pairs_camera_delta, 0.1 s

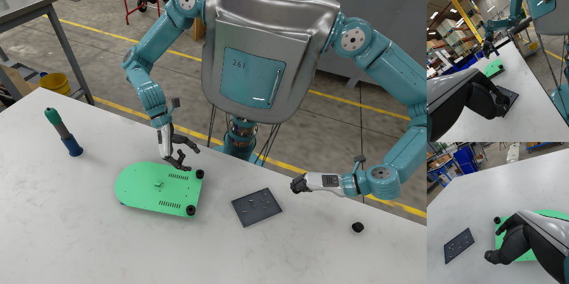R -68 54 714, 77 48 43, -42 88 -23, 29, tips 15 17 124, 15 77 125, 7 44 74. L 270 146 724, -29 43 86, 95 24 21, 13, tips 15 -27 124, 15 -65 125, 6 -45 63. Base. Camera 1490, 7 -63 -77

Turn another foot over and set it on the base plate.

R: position x=+8 y=+9 z=-22 rotation rx=+1.0 ry=+14.1 rz=-3.1 grip=-1 thumb thumb_x=+0 thumb_y=+0 thumb_z=+0 index index_x=+0 index_y=+0 index_z=+0 middle middle_x=+0 middle_y=+0 middle_z=+0 | L: position x=-46 y=-17 z=-3 rotation rx=+7.5 ry=-7.1 rz=+1.3 grip=-13 thumb thumb_x=+1 thumb_y=-12 thumb_z=-3 index index_x=+2 index_y=+11 index_z=-3 middle middle_x=+0 middle_y=+1 middle_z=+1
